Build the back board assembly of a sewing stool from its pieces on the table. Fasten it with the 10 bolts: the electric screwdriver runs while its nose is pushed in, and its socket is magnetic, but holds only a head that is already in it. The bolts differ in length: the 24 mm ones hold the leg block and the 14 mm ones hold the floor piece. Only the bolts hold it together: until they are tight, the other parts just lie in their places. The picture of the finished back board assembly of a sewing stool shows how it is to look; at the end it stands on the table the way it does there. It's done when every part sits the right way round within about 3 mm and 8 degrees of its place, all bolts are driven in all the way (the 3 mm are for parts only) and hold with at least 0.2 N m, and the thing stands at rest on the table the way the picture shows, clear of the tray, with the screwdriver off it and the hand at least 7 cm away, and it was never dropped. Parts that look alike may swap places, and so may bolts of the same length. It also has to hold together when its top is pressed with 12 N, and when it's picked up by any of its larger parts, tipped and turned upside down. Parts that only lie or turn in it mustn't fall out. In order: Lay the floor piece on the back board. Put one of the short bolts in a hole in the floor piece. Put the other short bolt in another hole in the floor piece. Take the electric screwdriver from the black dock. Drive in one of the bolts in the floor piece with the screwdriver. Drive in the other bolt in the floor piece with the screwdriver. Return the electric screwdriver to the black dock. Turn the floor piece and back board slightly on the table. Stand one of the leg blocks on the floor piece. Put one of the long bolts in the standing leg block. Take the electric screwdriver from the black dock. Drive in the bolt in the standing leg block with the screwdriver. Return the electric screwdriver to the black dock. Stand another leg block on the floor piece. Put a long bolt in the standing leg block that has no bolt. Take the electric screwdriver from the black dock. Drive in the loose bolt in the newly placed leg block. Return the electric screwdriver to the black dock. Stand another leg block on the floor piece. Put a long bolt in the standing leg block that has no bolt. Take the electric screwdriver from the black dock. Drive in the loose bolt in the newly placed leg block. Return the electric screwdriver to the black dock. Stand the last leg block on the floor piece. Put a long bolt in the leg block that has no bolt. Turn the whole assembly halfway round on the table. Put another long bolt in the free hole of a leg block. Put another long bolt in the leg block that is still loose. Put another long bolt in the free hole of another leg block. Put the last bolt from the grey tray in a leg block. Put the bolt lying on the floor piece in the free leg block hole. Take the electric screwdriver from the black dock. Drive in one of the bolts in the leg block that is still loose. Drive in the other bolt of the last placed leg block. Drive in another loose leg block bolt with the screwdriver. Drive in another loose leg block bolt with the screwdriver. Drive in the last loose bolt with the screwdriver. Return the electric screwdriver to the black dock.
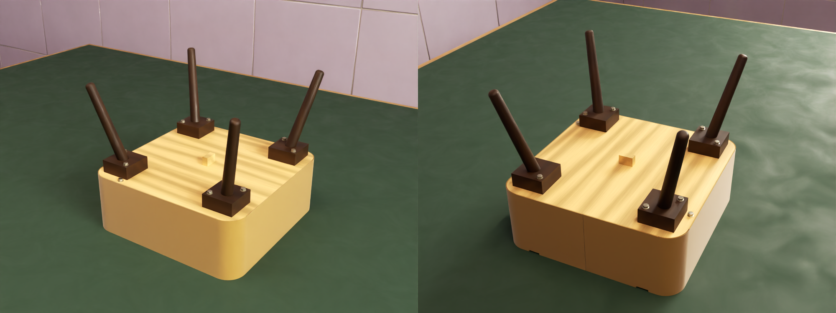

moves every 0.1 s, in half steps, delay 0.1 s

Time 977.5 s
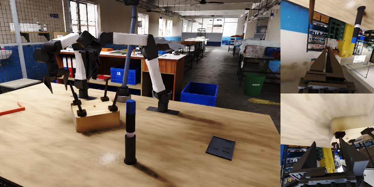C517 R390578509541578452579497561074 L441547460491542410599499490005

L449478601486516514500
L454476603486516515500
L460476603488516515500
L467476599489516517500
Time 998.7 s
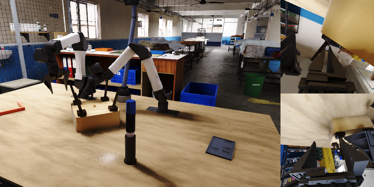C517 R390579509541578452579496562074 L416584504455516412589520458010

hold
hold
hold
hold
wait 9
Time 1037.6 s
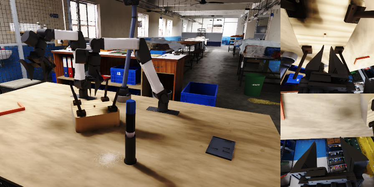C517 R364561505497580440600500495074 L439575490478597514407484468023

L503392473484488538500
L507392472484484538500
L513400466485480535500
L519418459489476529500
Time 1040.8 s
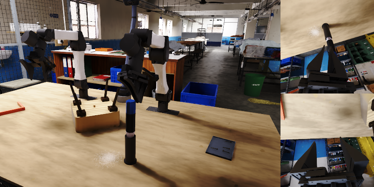C517 R363561505497580440600500495074 L503563423488588454569474432016

L569524473502456506500
L568526476504456505500
L570526477502454506500
L573526478502454506500
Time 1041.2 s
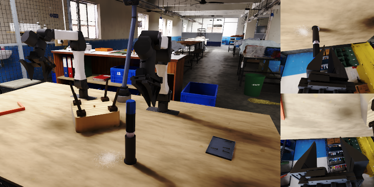C517 R363561505497580440600500495074 L513565420496588452584477451016

L576524480502454506500
L576528480502454506500
L576526480500454506500
L576520482498454507500
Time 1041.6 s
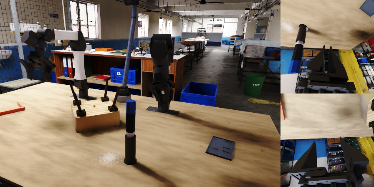C517 R363561505497580440600500495074 L527568417505588453595481476016

L578518485498454507500
L576520488498454505500
L579520489498454505500
L580520491498454505500
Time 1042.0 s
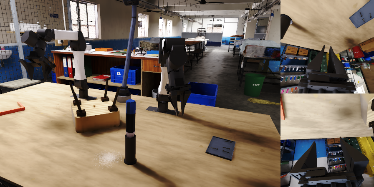C517 R363561505497580440600500495074 L540571415514588456599486504016

L580522493498454505500
L578520494495454504500
L580518493493454505500
L579516495495454504500
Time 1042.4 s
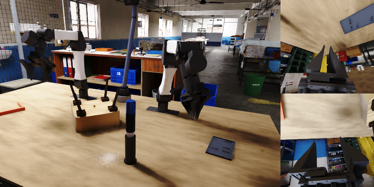C517 R363561505497580440600500495074 L554575415523589460594490531016

L581520501497454503500
L582520503495454504500
L581518507495454504500
L581520507494454502500
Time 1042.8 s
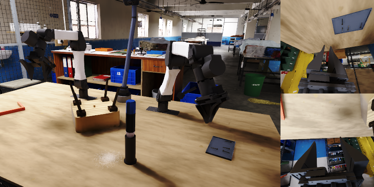C517 R363561505497580440600500495074 L568577415531588465582494557016

L575534509496456501500
L567550510496462501500
L557576512499468503500
L545598514499474503500
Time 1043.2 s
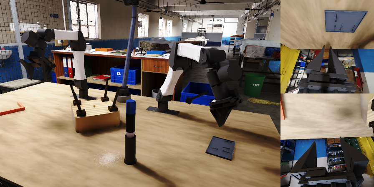C517 R363561505497580440600500495074 L582583417539588471563498578016

L535608515500480500500
L526610519500484500500
L517590519500488500500
L514570516500490500500
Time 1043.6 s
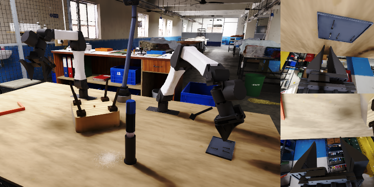C517 R363561505497580440600500495074 L587599419541588474555499584016

L510546511
L509530507
L506524506502496499500
hold
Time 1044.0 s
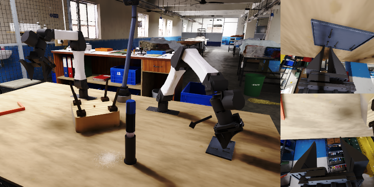C517 R363561505497580440600500495074 L588606420541587474552501585016

hold
hold
hold
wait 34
L505516507504496499495
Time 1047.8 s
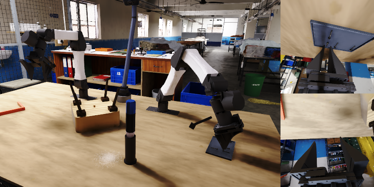C517 R363561505497580440600500495074 L588607420541587474552501585016

L502518506
L499520504503498501500
L499524504503498501500
L497528503
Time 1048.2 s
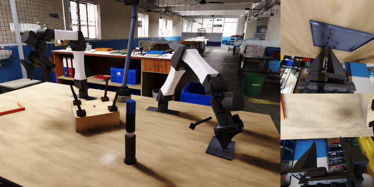C517 R363561505497580440600500495074 L588607420542587474552500585011

L502530506
L502528506
L496528506
L496524508505498502500
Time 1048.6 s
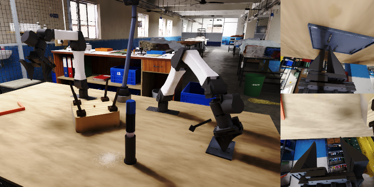C517 R363561505497580440600500495074 L588610420542587474552500585011

L499524509505498502500
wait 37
L498524507505498502489
hold
hold
hold
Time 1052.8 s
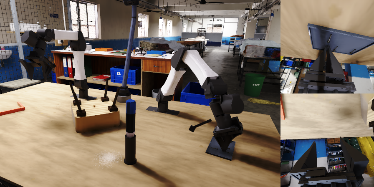C517 R363561505497580440600500495074 L588610420542587474552500586006

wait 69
R501504497 L498516507
R511506490504506499500 L499496503502500499500
R526510478508510497500 L497474497498500501500
R547516458512518498500 L492458496496500501500
R563520444515524499500 L480442490495502504500
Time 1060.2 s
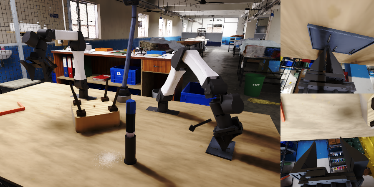C517 R368563501494583444599499489074 L587609421541588475552500585006

R578524438513528500500 L468426494492502507500
R589526439511532500500 L446416498488504513500
R593524444508532504500 L421420511489506517500
R594520448503530508500 L406428523491508522500
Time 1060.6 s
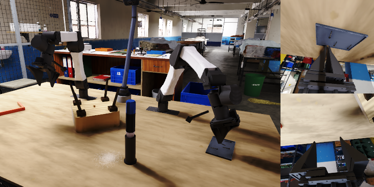C517 R384567490484586452595501470074 L579598422534590472554506584006

R593518452499526509500 L399436533494508525500
R597518455496524508500 L400440542497508529500
R602518458493524509500 L405446542497508529500
R604516463488524508500 L405452538497506527500
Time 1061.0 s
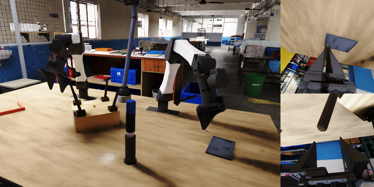C517 R402570482472583453589504454074 L562587427517593467556518581006

R602516470486522509500 L398462530497506529500
R590514479486518507500 L388468520498508530500
R567512485489512506500 L380476515501508532500
R542508492493508505500 L378480514502506531500
